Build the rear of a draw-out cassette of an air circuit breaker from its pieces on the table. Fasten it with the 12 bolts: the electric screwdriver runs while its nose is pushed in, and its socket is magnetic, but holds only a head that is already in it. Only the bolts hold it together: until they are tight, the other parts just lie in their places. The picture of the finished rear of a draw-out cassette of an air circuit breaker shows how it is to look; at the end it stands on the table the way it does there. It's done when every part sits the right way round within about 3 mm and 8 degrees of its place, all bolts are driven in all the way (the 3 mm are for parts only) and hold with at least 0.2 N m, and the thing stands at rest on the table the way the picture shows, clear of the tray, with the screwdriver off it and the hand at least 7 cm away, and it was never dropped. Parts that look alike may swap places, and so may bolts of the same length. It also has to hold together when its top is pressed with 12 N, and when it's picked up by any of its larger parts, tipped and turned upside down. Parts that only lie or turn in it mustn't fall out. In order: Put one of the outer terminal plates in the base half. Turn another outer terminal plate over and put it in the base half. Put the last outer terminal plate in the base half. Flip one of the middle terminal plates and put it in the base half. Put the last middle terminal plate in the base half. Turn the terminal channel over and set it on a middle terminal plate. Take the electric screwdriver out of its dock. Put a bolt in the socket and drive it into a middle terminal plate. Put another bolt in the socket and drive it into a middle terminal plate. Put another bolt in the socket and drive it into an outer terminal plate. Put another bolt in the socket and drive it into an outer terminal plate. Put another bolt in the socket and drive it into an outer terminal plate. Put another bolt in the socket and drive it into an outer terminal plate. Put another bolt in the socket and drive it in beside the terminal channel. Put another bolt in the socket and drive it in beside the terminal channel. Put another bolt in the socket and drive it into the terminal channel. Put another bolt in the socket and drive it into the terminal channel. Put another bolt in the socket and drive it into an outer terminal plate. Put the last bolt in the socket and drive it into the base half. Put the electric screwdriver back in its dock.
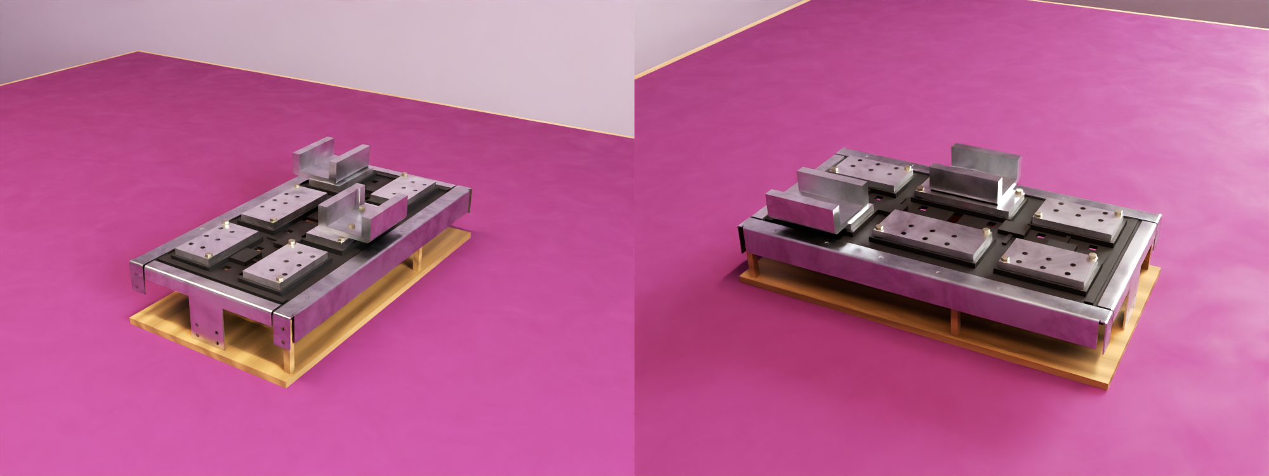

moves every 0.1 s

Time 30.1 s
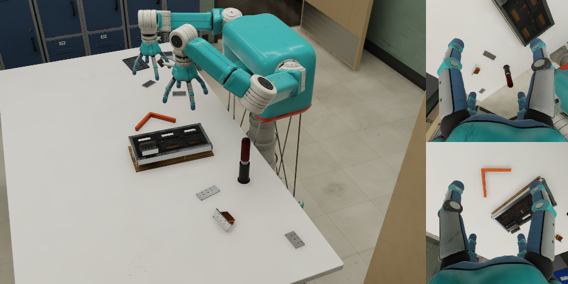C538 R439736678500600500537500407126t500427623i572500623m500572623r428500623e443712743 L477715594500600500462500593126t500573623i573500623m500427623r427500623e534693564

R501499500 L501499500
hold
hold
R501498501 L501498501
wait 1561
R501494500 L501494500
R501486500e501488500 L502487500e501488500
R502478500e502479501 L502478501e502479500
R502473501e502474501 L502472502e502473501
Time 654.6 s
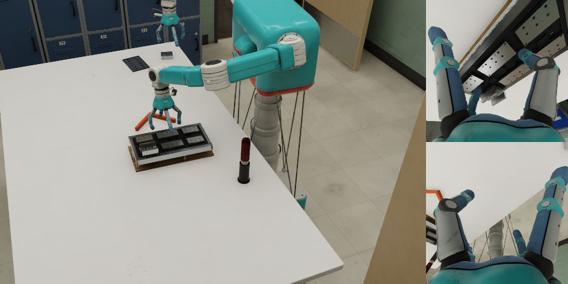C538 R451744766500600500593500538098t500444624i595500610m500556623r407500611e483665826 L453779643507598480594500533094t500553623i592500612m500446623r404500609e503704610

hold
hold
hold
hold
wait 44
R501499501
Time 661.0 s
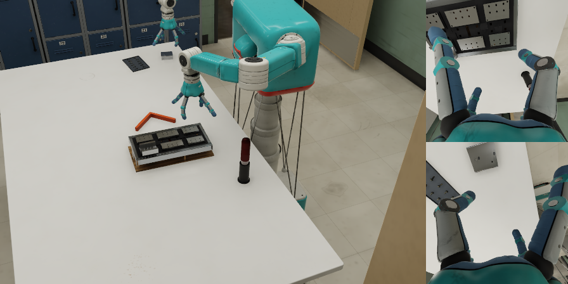C538 R444773819501600499562499422094t500446623i596500608m500553623r404500608e499679845 L484750626501600495552504585094t500553623i592500612m500446623r404500609e535684579

R496521541501529501500t500501500 L525480488504484501500
R496519537500527500500e499511503 L517485492503488501500
R496516533500523500500m500499500 L511490494501493500500
R497512525500516500500 L506495497500497500500
R498507515500510501500
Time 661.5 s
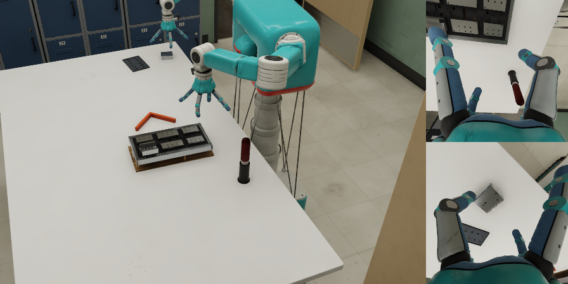C538 R442783838500600500521500402093t500447623i596500608m500553623r403500608e498684846 L492744622500600499535501594094t500553623i592500612m500446623r404500609e546681575

R500502507501505501500
R501499502501502500500
L501498500
hold
hold
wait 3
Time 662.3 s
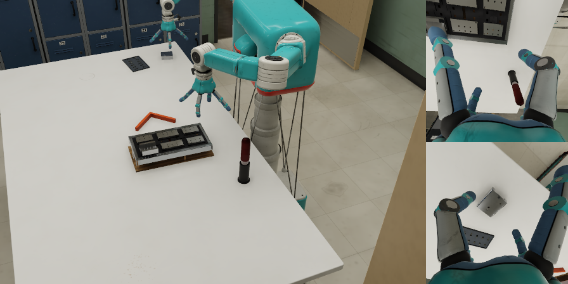C538 R442784840500600500516500401093t500447623i596500608m500553623r403500608e497684846 L492744622500600499535501594094t500553623i592500612m500446623r404500609e546681575

hold
hold
hold
hold
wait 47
R500500500t500502500m500495501
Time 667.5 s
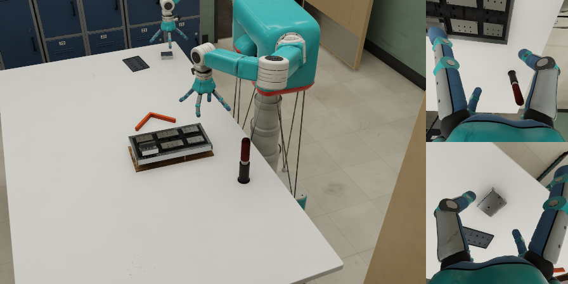C538 R442784840500600500516500401093t500447623i596500608m500553623r403500608e497684846 L492744622500600499535501594094t500553623i592500612m500446623r404500609e546681575

R500502501t500510500i498500502m500484500r503500503
R499506501t500519498i496500504m500471496r505500504
R498510501t500531493i495500504m500458487r505500504
R498514501499499500500t500527492i495500504m500466486r505500504
R499516501t500494501i503500497m500514503r496500497
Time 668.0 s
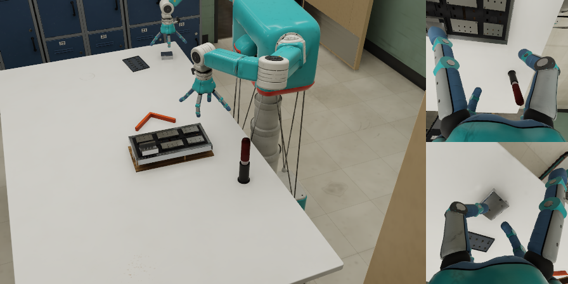C538 R441789840500600500517500401024t500477618i591500613m500514614r409500613e494686845 L492744622500600499535501594094t500553623i592500612m500446623r404500609e546681575

R499516501t500484505i505500496m500525509
R500514501
R500512500
R500511500t500499500
R500509500m500502500
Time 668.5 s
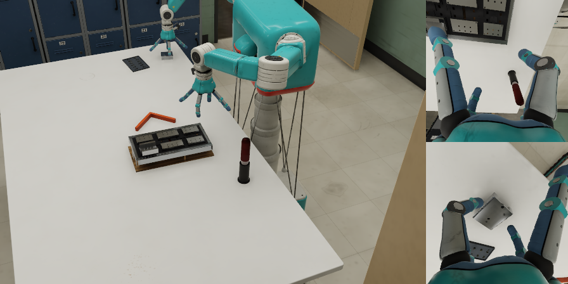C538 R441798840500600500517499401063t500461624i596500608m500538623r404500609e490691843 L492744622500600499535501594094t500553623i592500612m500446623r404500609e546681575

R501508500
R502507500
R502506500t500499500
R500504500
R500501500
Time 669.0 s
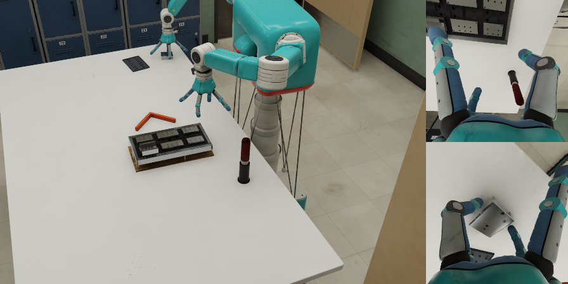C538 R441802840500600500517500401065t500461623i596500608m500539623r404500609e488694842 L492744622500600499535501594094t500553623i592500612m500446623r404500609e546681575

R501500500
hold
hold
R500498501500500499500
hold
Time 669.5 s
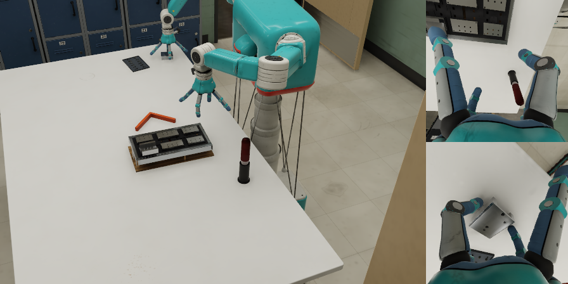C538 R441803841501600500517500401065t500461623i596500608m500539623r404500609e488694842 L492744622500600499535501594094t500553623i592500612m500446623r404500609e546681575

hold
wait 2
Rt500502500m500498500
Rt500510500m500490500
Rt500512500m500488500
Rt500512500m500487500
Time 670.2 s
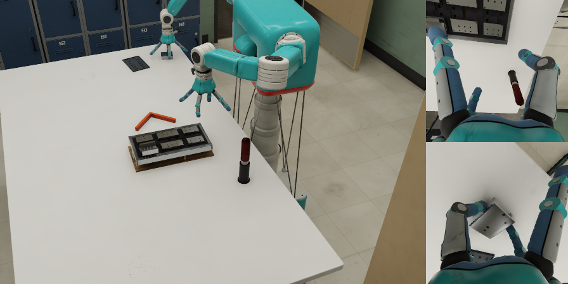C538 R441803841501600500517499401049t500469624i596500608m500532624r404500609e488694842 L492744622500600499535501594094t500553623i592500612m500446623r404500609e546681575

Rt500501499m500497499
Rt500508496i498500502m500486494r501500501
Rt500516493i495500504m500476489r504500503
Rt500519492i493500505m500474488r507500506
R501498500t500521492i494500505m500473488
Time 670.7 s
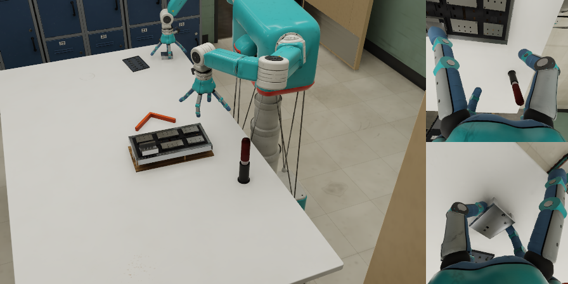C538 R441803841501600500517499401047t500469623i591500613m500530623r409500613e488694842 L492744622500600499535501594094t500553623i592500612m500446623r404500609e546681575

Ri495500504r505500504
Ri494500504r505500504
hold
Ri495500503r503500502
Ri494500503
Ri494500503
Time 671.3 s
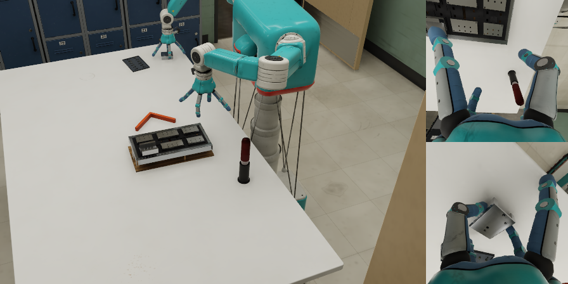C538 R441803840501600500517499401046t500470623i583500618m500530623r415500617e488694842 L492744622500600499535501594094t500553623i592500612m500446623r404500609e546681575

Ri495500503r501500501
Ri495500502r502500501
Rr501500501
R500497500
R500495500r498500499
